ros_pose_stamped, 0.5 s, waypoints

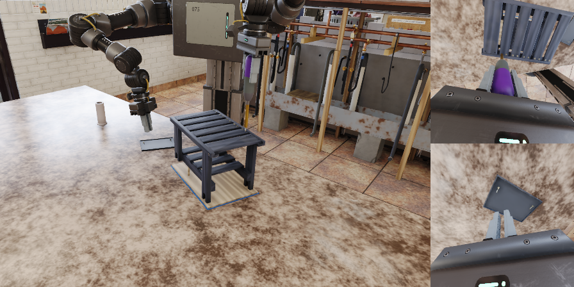R 415 -154 80, 3 19 -98, -98 18 0, 9. L 542 289 379, 3 -3 -100, -71 -70 0, 33. Base. Camera 1478 517 624, -85 -30 -44, -35 94 3
right_pose: {position: {x: 0.4151, y: -0.1536, z: 0.0803}, orientation: {x: -0.636, y: 0.765, z: 0.064, w: 0.075}}
right_gripper: {position: 0.0093}
left_pose: {position: {x: 0.5423, y: 0.2889, z: 0.3787}, orientation: {x: 0.923, y: -0.384, z: 0.018, w: 0.008}}
left_gripper: {position: 0.0327}
base: {forward: 0.0000, left: 0.0000, turn_left: 0.000}

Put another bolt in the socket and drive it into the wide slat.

right_pose: {position: {x: 0.4202, y: -0.1688, z: 0.0443}, orientation: {x: -0.436, y: 0.900, z: 0.000, w: 0.000}}
left_pose: {position: {x: 0.5421, y: 0.2890, z: 0.3757}, orientation: {x: 0.923, y: -0.384, z: 0.017, w: 0.009}}
left_gripper: {position: 0.0000}
base: {forward: 0.0000, left: -0.0001, turn_left: 0.000}
